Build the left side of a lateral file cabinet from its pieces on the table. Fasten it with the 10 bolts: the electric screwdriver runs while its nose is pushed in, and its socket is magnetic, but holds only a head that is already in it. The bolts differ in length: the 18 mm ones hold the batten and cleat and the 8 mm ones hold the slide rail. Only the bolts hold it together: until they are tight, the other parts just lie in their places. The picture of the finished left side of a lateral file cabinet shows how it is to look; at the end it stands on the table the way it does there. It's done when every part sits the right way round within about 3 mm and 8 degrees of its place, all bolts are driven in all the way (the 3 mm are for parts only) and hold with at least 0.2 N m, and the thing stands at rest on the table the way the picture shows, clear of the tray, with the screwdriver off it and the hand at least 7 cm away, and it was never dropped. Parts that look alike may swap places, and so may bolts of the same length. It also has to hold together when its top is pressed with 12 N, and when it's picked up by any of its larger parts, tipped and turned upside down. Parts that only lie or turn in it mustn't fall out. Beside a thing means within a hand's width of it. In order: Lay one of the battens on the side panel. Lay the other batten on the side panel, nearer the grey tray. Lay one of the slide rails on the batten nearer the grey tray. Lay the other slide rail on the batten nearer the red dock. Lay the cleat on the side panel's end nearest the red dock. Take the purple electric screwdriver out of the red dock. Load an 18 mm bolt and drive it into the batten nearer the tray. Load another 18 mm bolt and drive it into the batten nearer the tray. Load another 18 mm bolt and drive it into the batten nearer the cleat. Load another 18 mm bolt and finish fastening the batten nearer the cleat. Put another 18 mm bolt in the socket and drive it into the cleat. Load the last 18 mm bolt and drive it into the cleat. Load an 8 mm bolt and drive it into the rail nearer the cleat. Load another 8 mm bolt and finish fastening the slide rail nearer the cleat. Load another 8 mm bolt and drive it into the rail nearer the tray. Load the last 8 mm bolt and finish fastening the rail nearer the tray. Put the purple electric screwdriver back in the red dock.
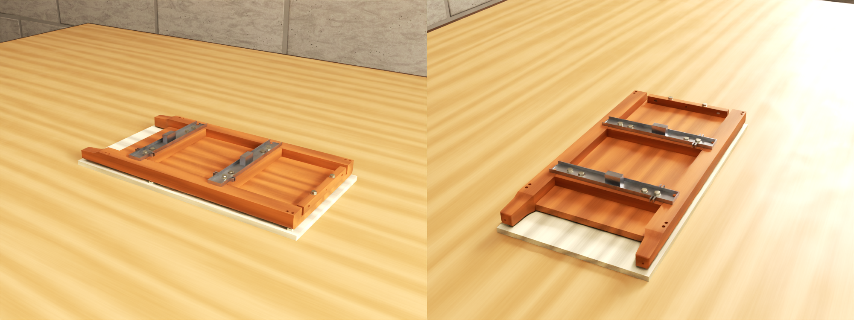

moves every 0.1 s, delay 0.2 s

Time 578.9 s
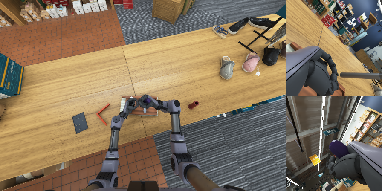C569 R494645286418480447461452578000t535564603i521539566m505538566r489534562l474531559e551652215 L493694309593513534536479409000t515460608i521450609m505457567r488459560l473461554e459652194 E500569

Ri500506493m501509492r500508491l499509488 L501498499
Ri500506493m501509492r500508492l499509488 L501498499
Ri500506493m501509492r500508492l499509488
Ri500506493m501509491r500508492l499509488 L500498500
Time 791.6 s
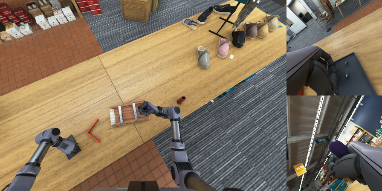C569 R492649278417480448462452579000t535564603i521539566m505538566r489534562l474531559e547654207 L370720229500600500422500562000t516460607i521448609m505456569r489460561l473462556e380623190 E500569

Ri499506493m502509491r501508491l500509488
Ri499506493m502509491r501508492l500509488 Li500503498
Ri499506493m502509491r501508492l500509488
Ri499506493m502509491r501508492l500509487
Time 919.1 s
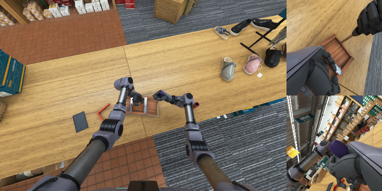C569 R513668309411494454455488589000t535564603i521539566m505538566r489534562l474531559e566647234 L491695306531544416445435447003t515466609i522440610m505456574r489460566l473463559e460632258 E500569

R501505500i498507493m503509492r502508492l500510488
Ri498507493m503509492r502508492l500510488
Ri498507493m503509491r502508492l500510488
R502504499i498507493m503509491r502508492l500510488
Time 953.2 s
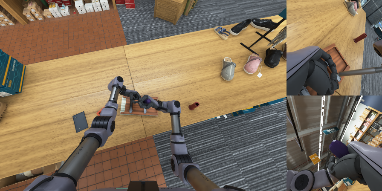C569 R489645289417481447461453579000t535564602i521539566m505538566r489534562l474531559e546651218 L488693310550534420437450440000t516459607i521450608m505456565r488458558l472461553e450631262 E500569

Ri498507493m503509492r502508492l500510488
Ri498506493m503509491r502509492l500510488
Ri498506493m503509491r502509492l500510488
Ri498507493m503509491r502508492l500510488
Ri498507493m503509492r502508492l500510488
Ri498507493m503509492r502508492l500510488
Ri498506493m503509492r502508492l500510488
Ri498506493m503509491r502508492l500510488
Ri498506493m503509491r502508492l500510488
Ri498507493m503509491r502508492l500510488
Ri498507493m503509492r502508492l500510488
Ri498507493m503509492r502508492l500510488
Ri498506493m503509492r502508492l500510488
Ri498506493m503509491r502508492l500510488
Ri498506493m503509491r502508492l500510488
Ri498507493m503509491r502508492l500510488
Ri498507493m503509492r502508492l500510488
Ri498507493m503509492r502508492l500510488
Ri498506493m503509492r502508492l500510488
Ri498506493m503509491r502508492l500510488
Ri498506493m503509491r502508492l500510488
Ri498507493m503509491r502508492l500510488
Ri498507493m503509492r502508492l500510488
Ri498506493m503509492r502508492l500510488
Ri498506493m503509492r502508492l500510488
Ri498506493m503509491r502508492l500510488
Ri498507493m503509491r502508492l500510488
Ri498507493m503509491r502508492l500510488
Ri498506493m503509492r502508492l500510488
Ri498506493m503509492r502508492l500510488
Ri498506493m503509492r502508492l500510488
Ri498507493m503509491r502508492l500510488
Ri498507493m503509491r502508492l500510488
Ri498506493m503509491r502508492l500510488
Ri498506493m503509492r502508492l500510488 Lt500501500i500499500m500500503r500501502l500501502
Ri498506493m503509492r502508492l500510488 Lt500506501i501493501m500500506r500501505l500501505
Ri498507493m503509492r502508492l500510488 Lt500508501i501491501m500500506r500502507l501502506
Ri498507493m503509491r502508492l500510488 Li501492501m500500506l500501505
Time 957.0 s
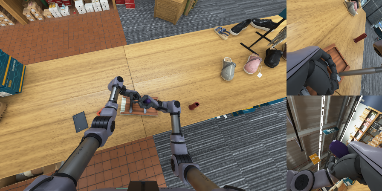C569 R489645289417481447461453579000t535564602i521539566m505538566r489534562l474531559e546651218 L488693310550534420437450440000t516459607i521450608m505456567r488459559l473461554e450631262 E500569

Ri498506493m503509491r502508492l500510488
Ri498506493m503509491r502508492l500510488 Lr500500501
Ri498506493m503509492r502508492l500510488
R501501501500500499500i498507493m503509492r502508492l500510488
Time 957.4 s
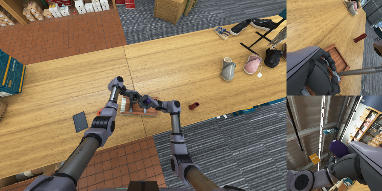C569 R489645289417481447461452579000t535564602i521539566m505538566r489534562l474531559e546651218 L488693310550534420437450440003t516467608i522440609m505456574r489460566l473463560e450631262 E500569

R505504503498500497500i498507493m503509492r502508492l500510488
R507507508496501494500i498506493m503509491r502508492l500510488
R504512520493501491500i498506493m503509491r502508492l500510488
R500517532490502489500i498506493m503509491r502508492l500510488 L500501500499500501500
R497519539490502488500i498507493m503509492r502508492l500510488 L499501498496500503500
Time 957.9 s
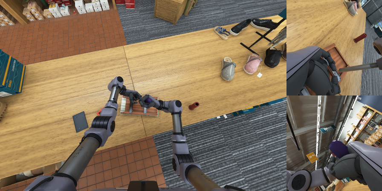C569 R493646292416484449459459581000t535564602i521539566m505538566r489534562l474531559e550649218 L491692311549534420437450440003t516467608i522440609m505456574r489460566l473463560e452629262 E500569

R497520539490502487500i498507493m503509492r502508492l500510488 L500502495493500506500
R497521536491502488500i498506493m503509492r502508492l500510488 L501504490491500508500
R497521531493502491500i498506493m503509491r502508492l500510488 L500505487489501510500
R497516520496501494500i498506493m503509491r502508492l500510488 L499506486488501511500
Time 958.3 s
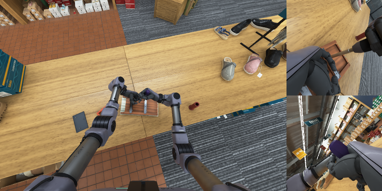C569 R490657309413490452455480587000t535564602i521539566m505538566r489534562l474531559e549649230 L488694309548531418441442444003t516467608i522440609m505456574r489460566l473463560e451631262 E500569

R498511510498501496500i498507493m503509491r502508492l500510488 L500504489489500510500
R500507504i498507493m503509492r502508492l500510488 L501503491492500507500
R500504501i498506493m503509492r502508492l500510488 L500502495495500505500
Ri498506493m503509492r502508492l500510488 L499501499497500502500
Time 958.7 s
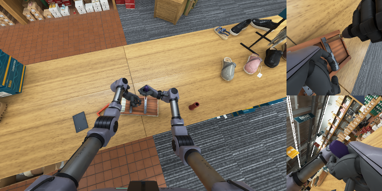C569 R489663316411493454455489589000t535564602i521539566m505538566r489534562l474531559e548645240 L488696303544523413450426455003t516467608i522440609m505456574r489460566l473463560e454631262 E500569

Ri498506493m503509491r502508492l500510488
R500500500i498507493m503509491r502508492l500510488
Ri498507493m503509491r502508492l500510488
Ri498506493m503509492r502508492l500510488 L500500500500500501500
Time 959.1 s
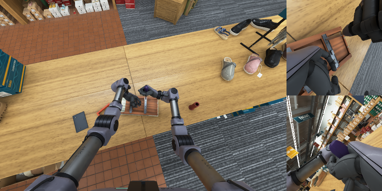C569 R489664316411494454455488589000t535564602i521539566m505538566r489534562l474531559e548645241 L488696302543521412452423458003t516467608i522440609m505456574r489460566l473463560e454630263 E500569

Ri498506493m503509492r502508492l500510488
Ri498506493m503509492r502508492l500510488
Ri498507493m503509491r502508492l500510488
Ri498507493m503509491r502508492l500510488
Ri498506493m503509491r502508492l500510488
Ri498506493m503509492r502508492l500510488
Ri498506493m503509492r502508492l500510488
Ri498507493m503509492r502508492l500510488
Ri498507493m503509491r502508492l500510488
Ri498506493m503509491r502508492l500510488
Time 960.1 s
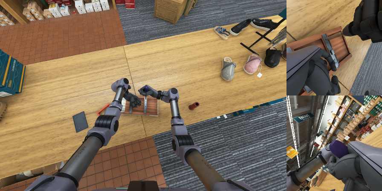C569 R489664316411494454455489589000t535564602i521539566m505538566r489534562l474531559e548645241 L488696302543521412453422458003t516467608i522440609m505456574r489460566l473463560e455630263 E500569

Ri498506493m503509491r502508492l500510488
Ri498506493m503509491r502508491l500510488
Ri498507493m503509492r502508491l500510488
Ri498507493m503509492r502508492l500510488
Ri498507493m503509492r502508492l500510488
Ri498506493m503509491r502508492l500510488
Ri498506493m503509491r502508492l500510488
Ri498507493m503509491r502508492l500510488
Ri498507493m503509492r502508492l500510488
Ri498507493m503509492r502508492l500510488
Ri498506493m503509492r502508492l500510488
Ri498506493m503509492r502508492l500510488
R500501501i498507493m503509491r502508492l500510488
R499504501i498507493m503509491r502508492l500510488
R499505501i498507493m503509491r502508492l500510488
R500503500i498506493m503509492r502508492l500510488
Ri498506493m503509492r502508492l500510488
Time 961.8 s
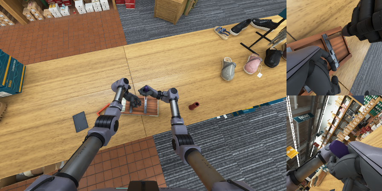C569 R489665317411494454455489589000t535564602i521539566m505538566r489534562l474531559e548645241 L488696302543521412453422458003t516467608i522440609m505456574r489460566l473463560e455630263 E500569

Ri498507493m503509492r502508492l500510488
Ri498507493m503509492r502508492l500510488
Ri498507493m503509492r502508492l500510488
Ri498506493m503509491r502508492l500510488
Ri498506493m503509491r502508492l500510488
Ri498507493m503509491r502508492l500510488
R500501500i498507493m503509492r502508492l500510489
R500503500i498507493m503509492r502508492l500510489
R500504500i498506493m503509492r502508492l500510488
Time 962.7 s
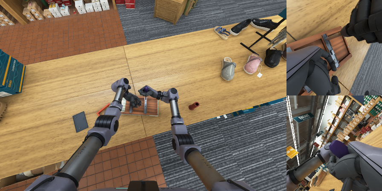C569 R489666316411494454455489589000t535564602i521539566m505538566r489534562l474531559e548645242 L488696302543521412453422458003t516467608i522440609m505456574r489460566l473463560e455630263 E500569

R500504500i498506493m503509491r502508492l500509488
R500504500i498506493m503509491r502508492l500509488
R500504500i498506493m503509491r502508492l500509488
R501504500i498506493m503509491r502508492l500509488
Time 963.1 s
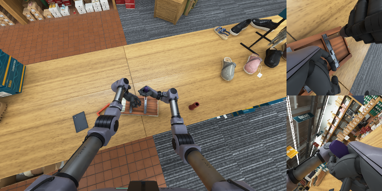C569 R489667316411494454455488589000t535564602i521539566m505538566r489534562l474531559e548644242 L488696302543521412453422458003t516467608i522440609m505456574r489460566l473463560e455630263 E500569

R501504500i498506493m503509491r502508492l500509488
R501504499i498506493m503509491r502508492l500509488
R501504499i498506493m503509491r502508492l500509488
Ri498506492m503509491r502508492l500509488
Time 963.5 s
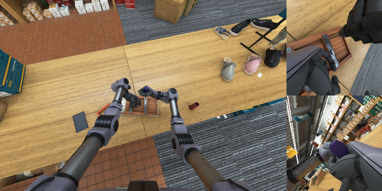C569 R488667317411494455455489589000t535564602i521539566m505538566r489534562l474531559e548644242 L488696302543521412453422458003t516467608i522440609m505456574r489460566l473463560e455630263 E500569

R501504500i498506493m503509491r502508492l500509488
Ri498506493m503509491r502508492l500509488
R501505499i498507493m503509492r502508492l500509488
Ri498507493m503509492r502508492l501509488
